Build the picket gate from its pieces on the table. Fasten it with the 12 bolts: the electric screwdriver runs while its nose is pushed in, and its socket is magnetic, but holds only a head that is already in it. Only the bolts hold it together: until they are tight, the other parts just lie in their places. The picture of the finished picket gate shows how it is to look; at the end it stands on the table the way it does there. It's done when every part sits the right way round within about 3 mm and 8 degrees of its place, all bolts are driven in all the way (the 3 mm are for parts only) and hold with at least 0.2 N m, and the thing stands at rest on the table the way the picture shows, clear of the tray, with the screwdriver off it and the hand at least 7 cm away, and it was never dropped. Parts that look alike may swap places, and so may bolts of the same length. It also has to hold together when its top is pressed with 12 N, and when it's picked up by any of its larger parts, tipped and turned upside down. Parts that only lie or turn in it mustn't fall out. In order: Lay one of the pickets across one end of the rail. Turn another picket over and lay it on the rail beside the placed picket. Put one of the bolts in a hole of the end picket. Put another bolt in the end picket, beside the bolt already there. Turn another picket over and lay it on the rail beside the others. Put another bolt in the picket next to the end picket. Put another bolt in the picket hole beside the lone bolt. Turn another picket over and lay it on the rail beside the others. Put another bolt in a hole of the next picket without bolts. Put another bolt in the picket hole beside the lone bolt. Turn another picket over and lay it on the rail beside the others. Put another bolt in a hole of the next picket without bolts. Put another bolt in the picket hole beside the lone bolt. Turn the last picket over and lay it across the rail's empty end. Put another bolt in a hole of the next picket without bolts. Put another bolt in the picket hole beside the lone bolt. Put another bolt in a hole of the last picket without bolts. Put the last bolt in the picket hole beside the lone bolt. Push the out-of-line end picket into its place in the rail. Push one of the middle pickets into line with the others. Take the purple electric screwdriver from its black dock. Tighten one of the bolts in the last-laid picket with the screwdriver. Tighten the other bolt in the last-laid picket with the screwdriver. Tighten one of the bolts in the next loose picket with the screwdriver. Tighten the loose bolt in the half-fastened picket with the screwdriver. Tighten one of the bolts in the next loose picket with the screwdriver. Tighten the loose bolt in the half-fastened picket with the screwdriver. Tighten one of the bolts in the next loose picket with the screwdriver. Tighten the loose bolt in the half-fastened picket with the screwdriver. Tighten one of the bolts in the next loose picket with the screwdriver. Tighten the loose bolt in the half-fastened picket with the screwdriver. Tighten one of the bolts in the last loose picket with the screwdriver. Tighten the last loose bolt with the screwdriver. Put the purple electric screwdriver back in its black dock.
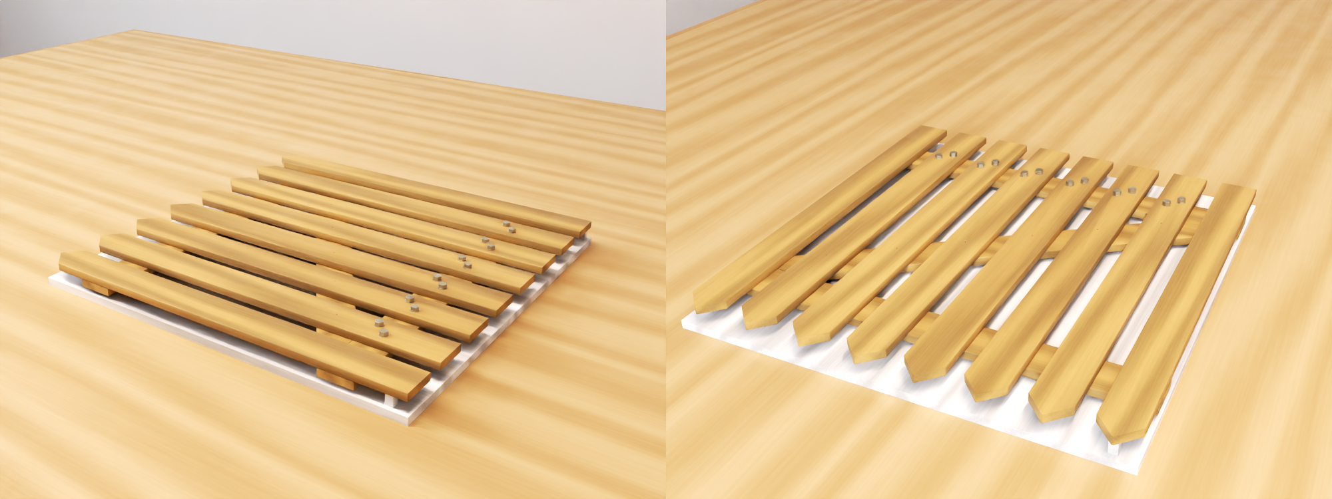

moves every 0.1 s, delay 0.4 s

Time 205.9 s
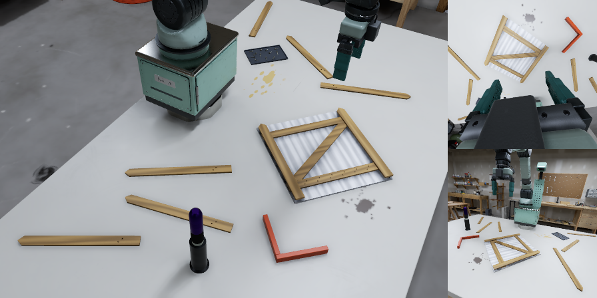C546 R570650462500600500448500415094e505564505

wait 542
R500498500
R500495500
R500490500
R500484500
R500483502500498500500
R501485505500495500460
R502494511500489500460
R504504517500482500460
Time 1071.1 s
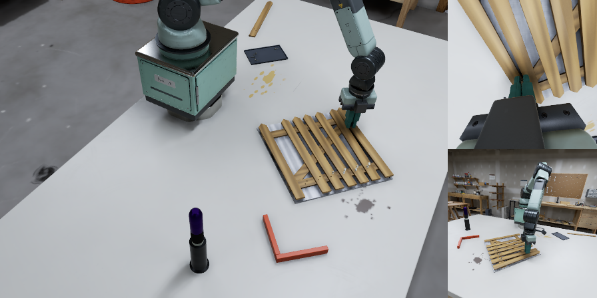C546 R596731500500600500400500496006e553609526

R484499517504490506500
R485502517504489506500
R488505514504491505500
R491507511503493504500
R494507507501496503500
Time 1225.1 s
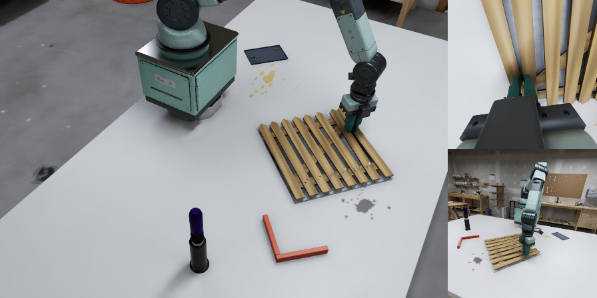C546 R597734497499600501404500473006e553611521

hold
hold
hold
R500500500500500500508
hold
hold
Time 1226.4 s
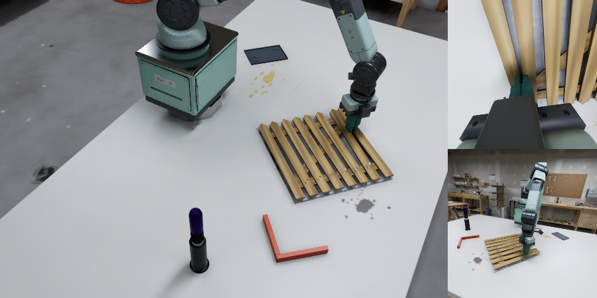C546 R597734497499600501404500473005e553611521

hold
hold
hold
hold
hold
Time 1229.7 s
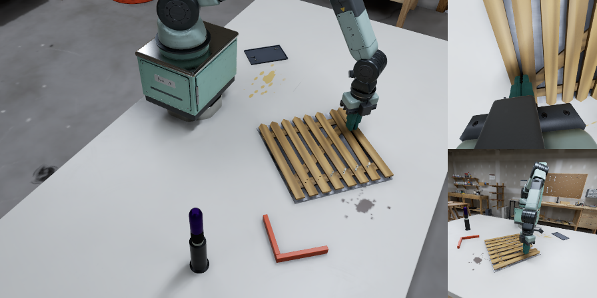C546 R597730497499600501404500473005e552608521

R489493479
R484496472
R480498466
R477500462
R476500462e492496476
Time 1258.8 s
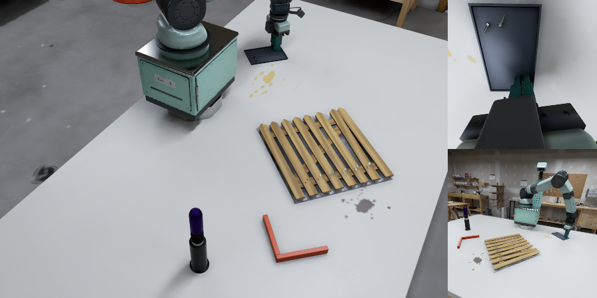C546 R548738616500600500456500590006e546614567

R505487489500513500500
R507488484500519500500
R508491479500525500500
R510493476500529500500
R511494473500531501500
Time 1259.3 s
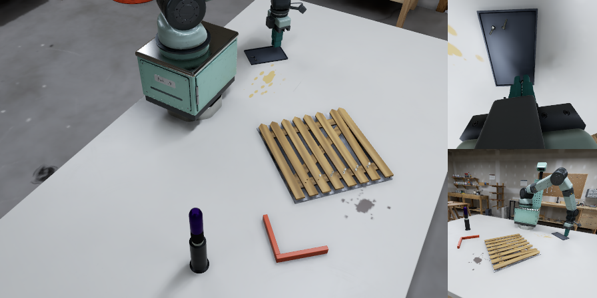C546 R550731614500600501466499594006e545608564

R511494472500532501500
R511494472500532500500
R510494474500532500500
R511494474500532500500
R511495474499531500500
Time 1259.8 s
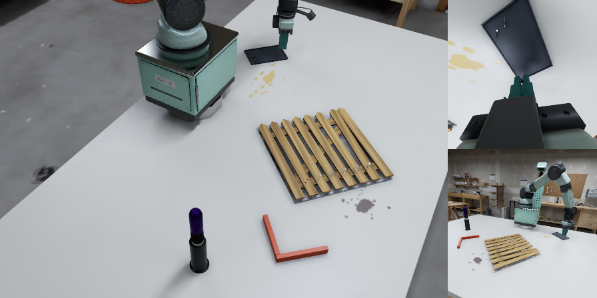C546 R554728602500600501511499599006e544602559

R510497473499532500500
R510498473500531500500
R511498473500532500500
R511499473500532501500
R511500474500531501500
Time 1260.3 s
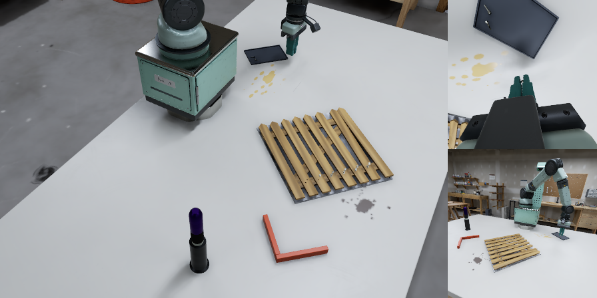C546 R560725587500600500569500573006e542594552

R511500474500531500500
R511499474500531500500
R511499473500531500500
R511500474500531500500
R511500474499531500500
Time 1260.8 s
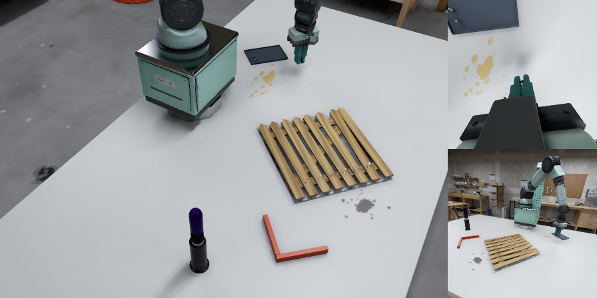C546 R566724573500600501597500522006e542592546

R511500475500532500500
R511500475500532501500
R511500474500532501500
R510500473500531500500
R510500473500531500500
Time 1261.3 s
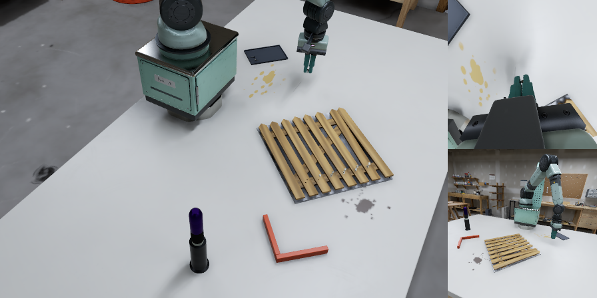C546 R572724560500600501596500471006e542592541

R511501473499532500500
R511501474499532501500
R511500475500531500500
R510499473500532500500
R509499473500532500500
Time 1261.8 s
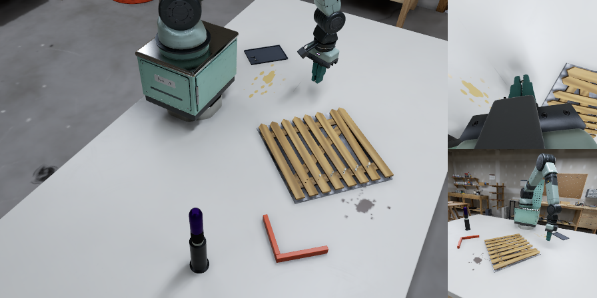C546 R577724546500600501563501422006e543592535

R510500473500532500500
R511501473500531500500
R511502473499531501500
R510503474499531501500
R511503474500532500500
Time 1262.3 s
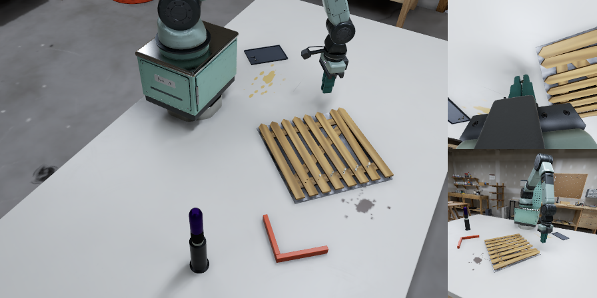C546 R583724532500600501510501400006e544593530

R511502473500532500500
R511502474500532500500
R511502476499531500500
R511502475499531500500
R511502474500531500500
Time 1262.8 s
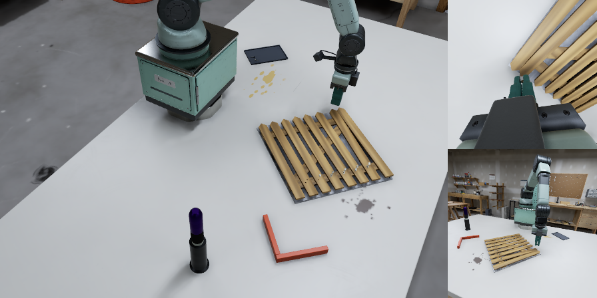C546 R589725516499600501448501415006e547598526

R510503476500528500500
R508506479500524500500
R506509485500518500500
R504511490500512500500
R502510495500506500500
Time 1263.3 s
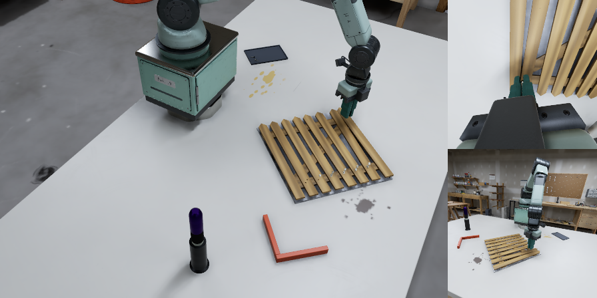C546 R595727503499600501411500455006e550603523

R500507498
hold
R500501500
hold
hold
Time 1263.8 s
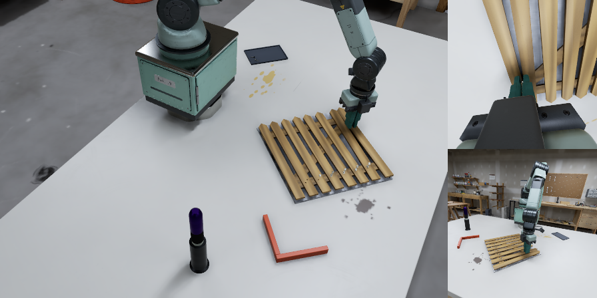C546 R596731498499600501403500474006e552608522

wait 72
R500502500500502500500
R500504500500503500500
R500505500499503500500
R500505500499503500500
hold
hold
R500500500
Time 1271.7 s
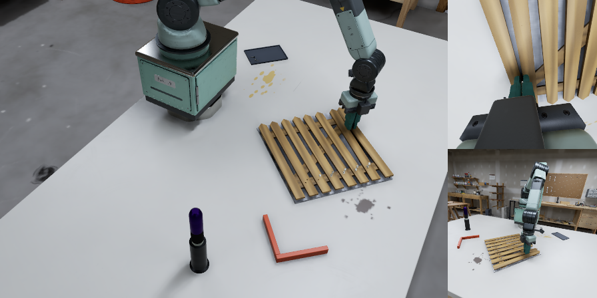C546 R596733498500600501403500476006e553610522

hold
hold
hold
hold
hold
R500500500500500500507
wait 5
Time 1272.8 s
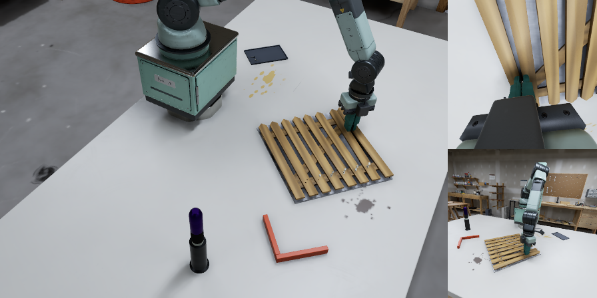C546 R596734498500600501402500478011e553610522

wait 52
R501500498
R501500496
R501500495
R501500496
hold
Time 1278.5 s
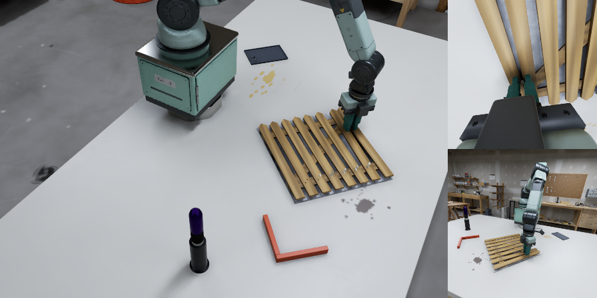C546 R596734498500600501402500478013e553611522

R500500499
hold
hold
hold
hold
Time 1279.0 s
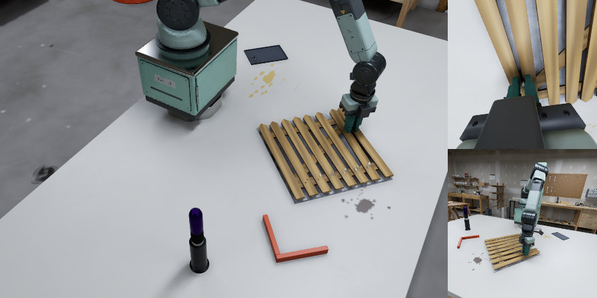C546 R597734497500600501402500478013e553611521

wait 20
R500500500501500500497
R500500500501500500496
R500500500500500500500
R500500500500500500497
hold
hold
hold
hold
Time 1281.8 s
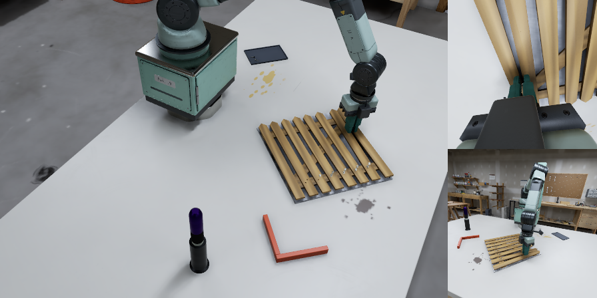C546 R597734497500600501402500478006e553611520

R500500500500500500508
hold
hold
hold
hold
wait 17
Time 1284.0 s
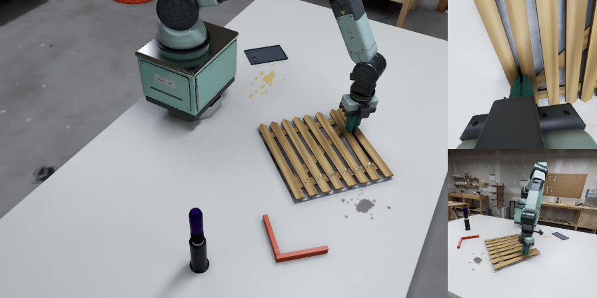C546 R597734497500600501402500478005e553611520

hold
hold
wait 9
R500499500500500500506
R500498500e500499506
R500495500
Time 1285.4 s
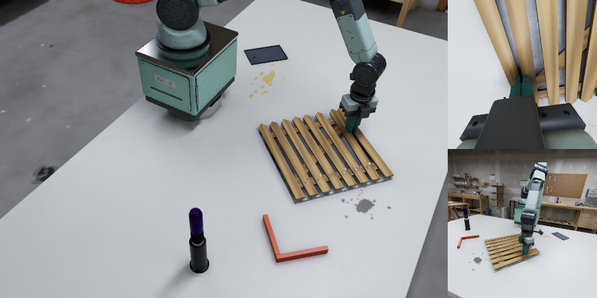C546 R597734497500600501402500478005e553611520

R500493501
R500490500
R499488500
R499488498
R498489495
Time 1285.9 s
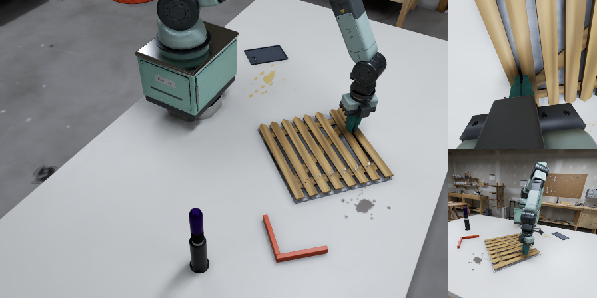C546 R597733497500600501402500478005e553611522

R494490489
R488492481500499500500
R483495472
R480498464500499500500
R476499459500499501500
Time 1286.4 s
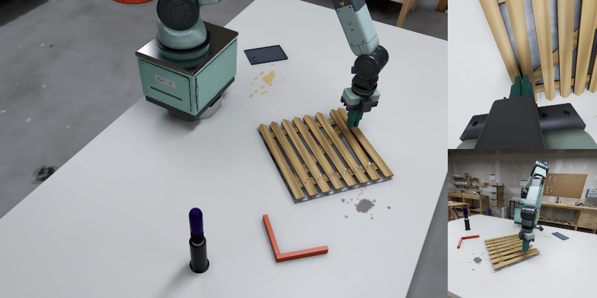C546 R596726495500600501402500478005e551605521

R475498459500498500500
R475499461499498500500
R475500461
R476501462500499500500
R475501460500498500500
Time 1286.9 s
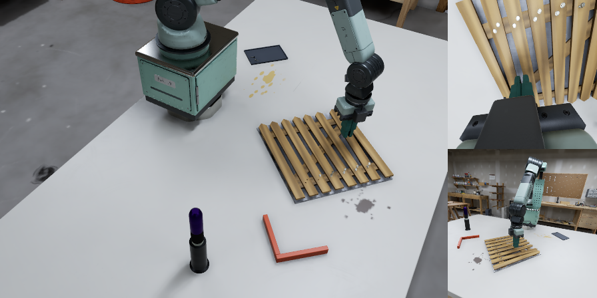C546 R587724480499600501403500477005e547602511

R476501461
R478502462500499500500
R481504466500499500500
R485507475
R490508485
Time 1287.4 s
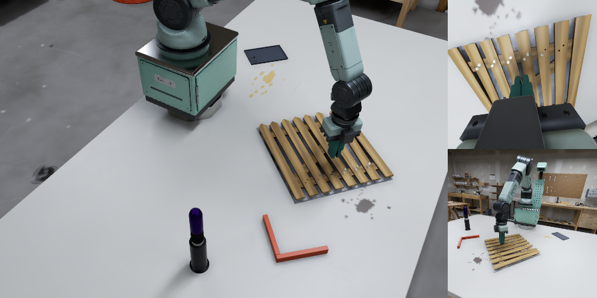C546 R573724457500600501404500473005e540601493

R495507492
R498505497
hold
R500500500500499500500
hold
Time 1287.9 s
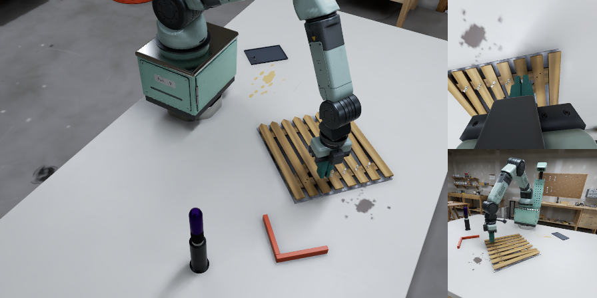C546 R565727444499600501404500472005e537604485

hold
hold
hold
hold
hold
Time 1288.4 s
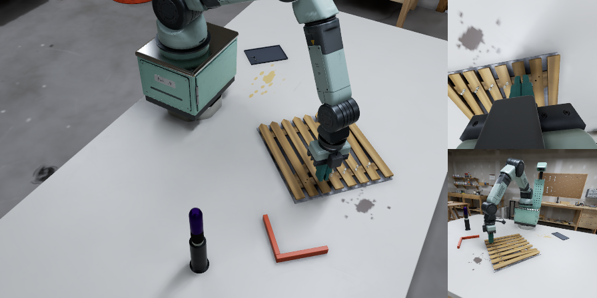C546 R565728443499600501404500471005e537605484

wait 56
R500501500
R500503500
R500504500
R500504501
R500503501
hold
hold
hold
hold
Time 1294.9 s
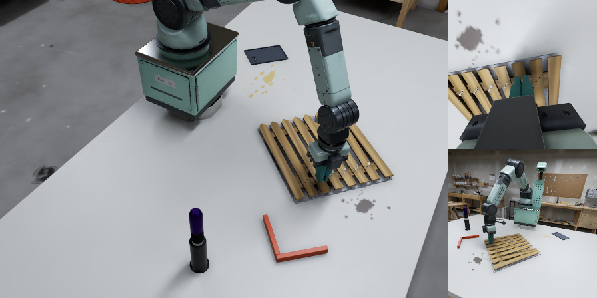C546 R565729444499600501404500471005e537606483

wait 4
R500501500
R500502500
R500503500
R500503500
R500503500
R500503500
R500503500
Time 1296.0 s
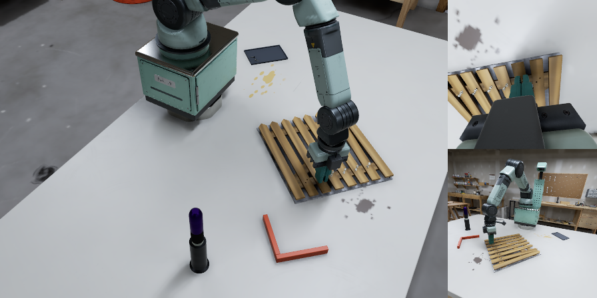C546 R565730444499600501404500471005e537606483

R500503500
R500503500
R500503500
R500503500
hold
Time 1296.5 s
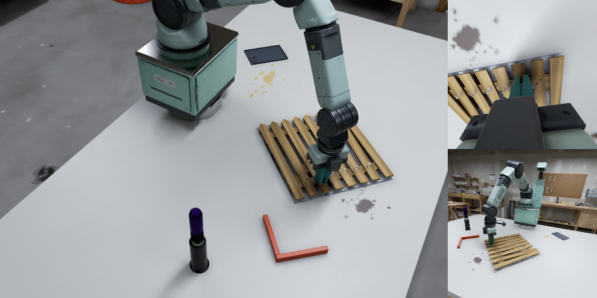C546 R565732444499600501404500471005e538607483

hold
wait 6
Re498501496
hold
R500502500
R500500500
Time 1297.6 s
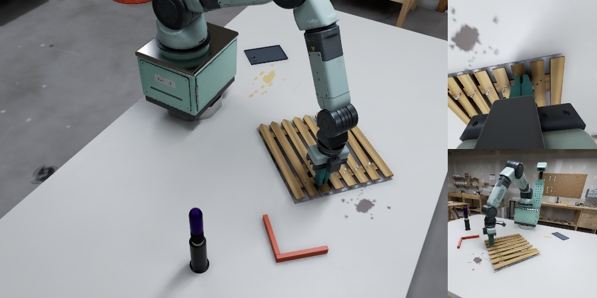C546 R565733444499600501404500471005e538608483

R500499500
hold
R500499500500500500515
R500500500500500500506
hold
R500500500
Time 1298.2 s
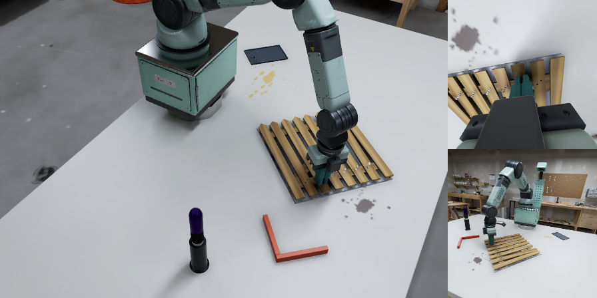C546 R565732444500600501404500472005e537607482

hold
hold
hold
hold
hold
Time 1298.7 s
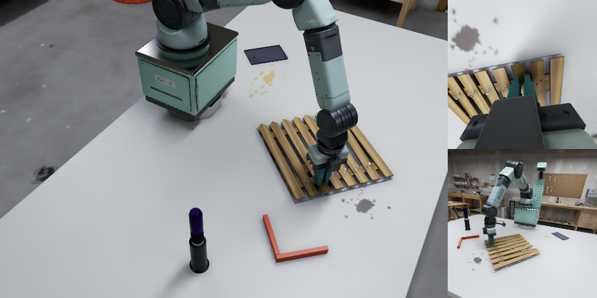C546 R565732444500600501404500472011e537607482

hold
hold
hold
hold
hold
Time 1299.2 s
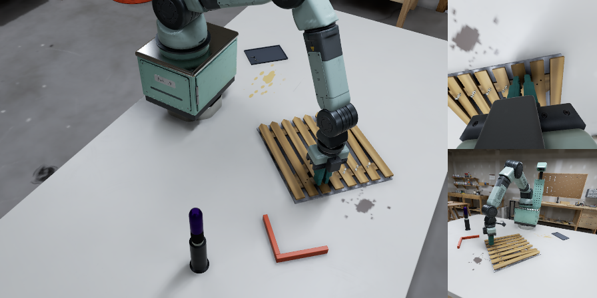C546 R565732444500600501404500472011e537607482

hold
hold
hold
hold
hold
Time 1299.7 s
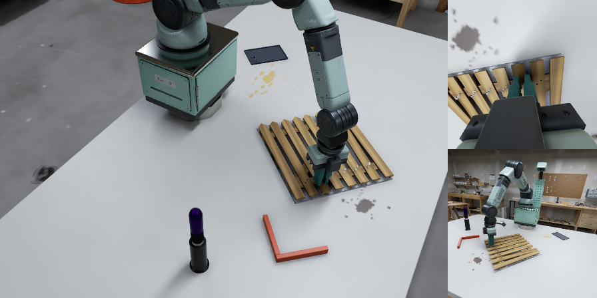C546 R565732444500600501404500472011e537607482

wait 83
R500499500
R500497500
R500494500
R500491500
R500489503500499500500
R502487508500497500500
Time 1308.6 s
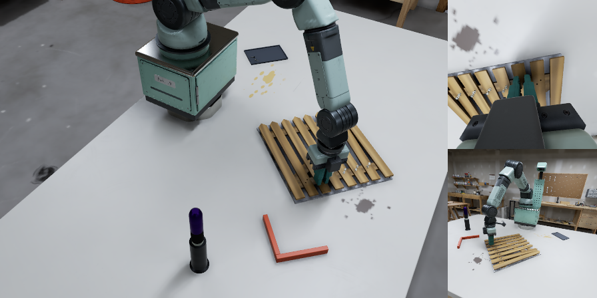C546 R565732444500600501404500472011e537607482

R504489516500492500500
R505493526501487500500
R507495537501482500500
R508497545501478500500
R509498550501476500500
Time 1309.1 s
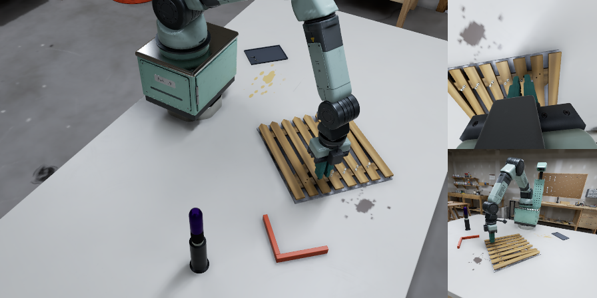C546 R565726447500600501406500467011e536602485

R506500552501474501500
R504500552501473501500
R502499552501473500500
R501499553501473500500
R500499554501472501500
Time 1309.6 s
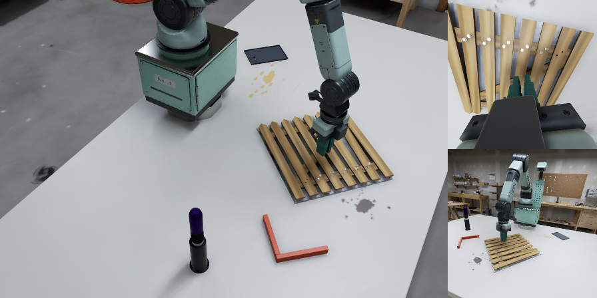C546 R569725468499600502423500436011e537597492

R498499551501471501500
R495499552501470501500
R492500550501470501500
R491500548501471501500
R490500547501470501500
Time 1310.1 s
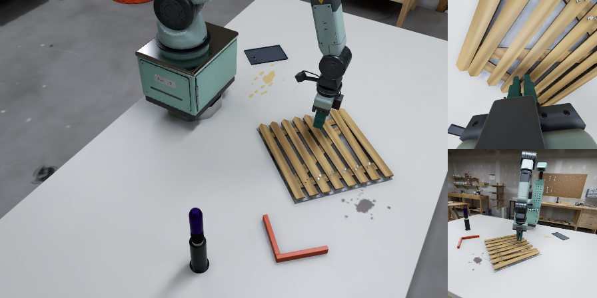C546 R570724495497600502463501407011e539592505

R488499547501469501500
R487499545501470501500
R487500544500471501500
R486501543500470501500
R487500542500469500500
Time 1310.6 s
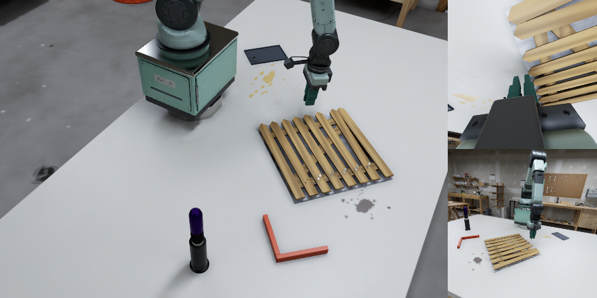C546 R565724521494600501518502402011e541589520

R486499541500469500500
R485500541500470501500
R483501540500471501500
R483502539499470501500
R484501537499470500500
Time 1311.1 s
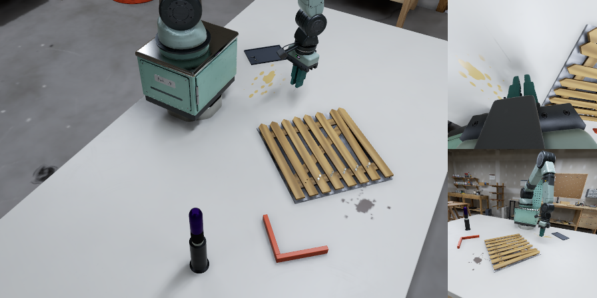C546 R557724546494600497571502430011e539587540

R483500536499470500500
R481500536499471500500
R481501536499470501500
R480501536499470501500
R479501535499470500500
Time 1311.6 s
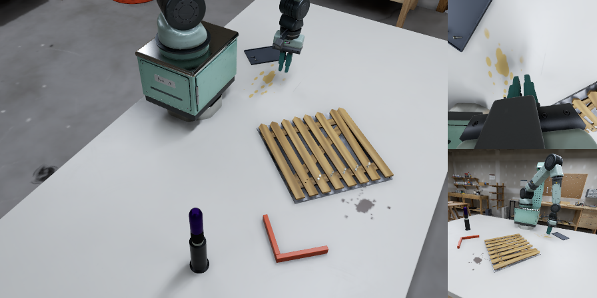C546 R548724567496600493598502478011e534587558

R477503534499470499500
R477504533499471500500
R478505531499473500500
R480508527500475500500
R484510521500481500500
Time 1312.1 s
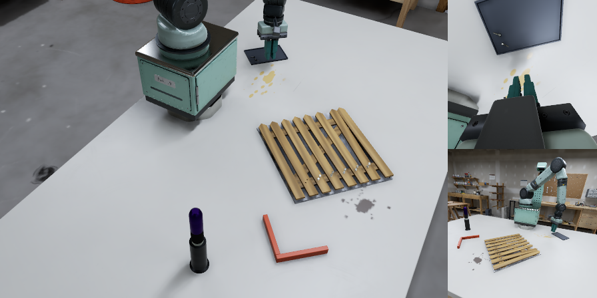C546 R537725586501599489594503533011e525588575

R489511513500487500500
R494510507500493499500
R497508503
R499505501
hold
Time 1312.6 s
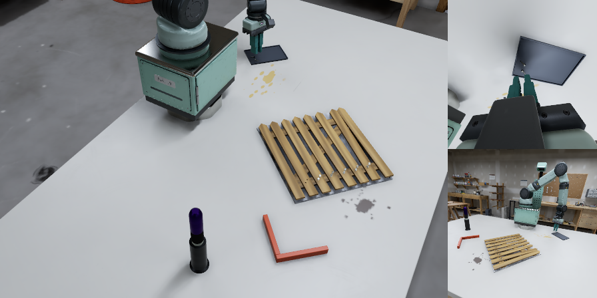C546 R528729598505599489575503566011e518591586

hold
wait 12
R501500500500499501500
R501502499500498501500
R502504497500496501500
R503507495500493501500
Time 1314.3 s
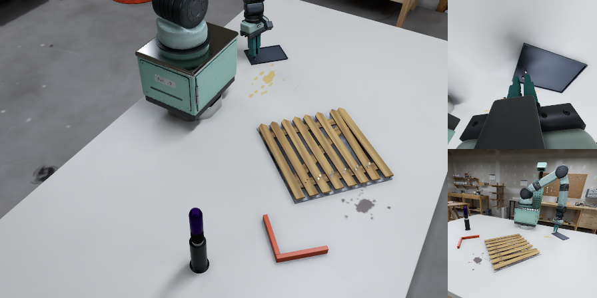C546 R527732599506599490573503568011e515594590

R505508495500492502500
R504509497500494501500
R503509498500497500500
R501507499
R500504500500499500500
